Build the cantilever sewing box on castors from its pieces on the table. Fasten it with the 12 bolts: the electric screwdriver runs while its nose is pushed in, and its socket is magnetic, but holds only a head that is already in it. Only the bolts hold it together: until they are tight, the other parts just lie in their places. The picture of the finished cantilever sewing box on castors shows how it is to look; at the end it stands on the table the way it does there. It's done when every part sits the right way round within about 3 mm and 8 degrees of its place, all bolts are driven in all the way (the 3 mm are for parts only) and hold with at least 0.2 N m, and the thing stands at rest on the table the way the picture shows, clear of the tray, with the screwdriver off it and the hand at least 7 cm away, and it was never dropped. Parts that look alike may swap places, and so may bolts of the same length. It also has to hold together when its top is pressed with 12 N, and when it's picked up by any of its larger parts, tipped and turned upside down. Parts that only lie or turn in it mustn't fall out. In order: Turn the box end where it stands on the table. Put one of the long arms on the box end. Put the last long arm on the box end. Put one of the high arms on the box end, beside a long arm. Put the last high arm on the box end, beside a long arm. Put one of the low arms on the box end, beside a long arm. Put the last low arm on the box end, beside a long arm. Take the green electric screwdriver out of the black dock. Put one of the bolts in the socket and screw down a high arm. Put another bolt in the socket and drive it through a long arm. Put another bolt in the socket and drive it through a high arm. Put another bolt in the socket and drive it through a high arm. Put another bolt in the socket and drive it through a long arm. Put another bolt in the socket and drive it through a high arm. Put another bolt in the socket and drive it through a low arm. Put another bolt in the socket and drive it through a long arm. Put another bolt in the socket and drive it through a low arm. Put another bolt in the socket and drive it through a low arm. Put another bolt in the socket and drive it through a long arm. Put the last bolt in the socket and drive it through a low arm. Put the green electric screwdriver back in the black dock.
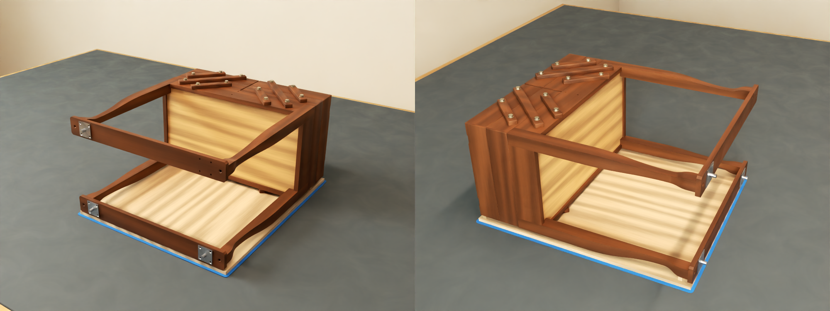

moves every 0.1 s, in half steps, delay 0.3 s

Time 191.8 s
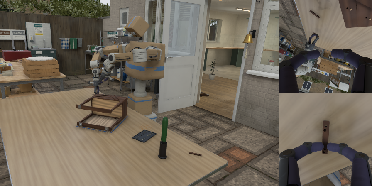C515 R400647752506599488508511599006t500488630i500511630e398546805 L428595670469571563441538428021t500519630i500482630e499532604

R518470447478484495500e500494496 L475512541511472476500
R519470447476484494500 L475514541511472476500e461516528
R517468444476484496500 L475510541512474479500
R520476447476484496500 L481520537513474477500
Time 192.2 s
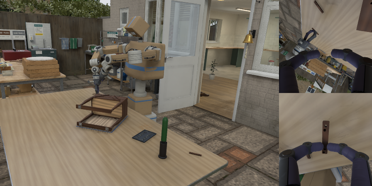C515 R403642741512596475496525597006t500488630i500510630e398546805 L422598678469571563462552423021t500519630i500482630e491535608

R517470448477484496500 L482520534512474479500
R519470449477484498500 L485526528510474478500
R519470449477484498500 L492526518510474478500
R516470450475486497500 L497522507513474477500
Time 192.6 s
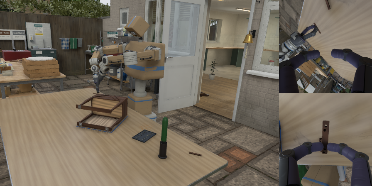C515 R407636729519590461486541590006t500488630i500510630e398545804 L417601686469571563487563423021t500519630i500482630e485539614

R518468447475486497500 L498516499513472477500
R518468447476486500500 L497514501512474479500
R517468444476486500500 L494524513509478480500
R516470446476488500500 L490536526507482484500
